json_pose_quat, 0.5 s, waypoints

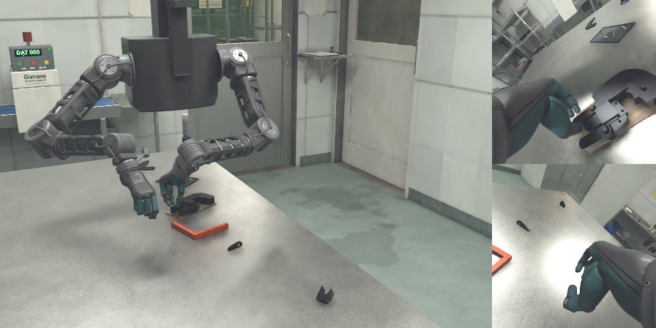R 559 -261 110, 0 -1 -100, 97 26 0, 16, tips 17 25 106, 17 69 107, 6 43 74, -10 40 66. L 321 -111 45, 1 -5 -100, 91 42 -1, 17, tips 15 -30 124, 23 -62 125, 7 -62 126, -10 -43 56. Base. Camera 1928 -557 700, -87 39 -30, 41 91 -1
{"right": {"position": [0.559, -0.261, 0.110], "rotation": [0.000, 0.609, 0.793, -0.003], "gripper": 0.016, "thumb": [0.017, 0.025, 0.106], "index": [0.017, 0.069, 0.107], "middle": [0.006, 0.043, 0.074], "ring": [-0.010, 0.040, 0.066]}, "left": {"position": [0.321, -0.111, 0.045], "rotation": [0.016, 0.540, 0.841, -0.019], "gripper": 0.017, "thumb": [0.015, -0.030, 0.124], "index": [0.023, -0.062, 0.125], "middle": [0.007, -0.062, 0.126], "ring": [-0.010, -0.043, 0.056]}, "base": [0.000, 0.000, 0.000]}

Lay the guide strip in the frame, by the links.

{"right": {"gripper": 0.015, "index": [0.018, 0.069, 0.107], "middle": [0.006, 0.044, 0.073]}, "left": {"position": [0.319, -0.112, 0.082], "gripper": 0.020, "index": [0.023, -0.064, 0.125], "middle": [0.007, -0.065, 0.126], "ring": [-0.010, -0.041, 0.064]}}
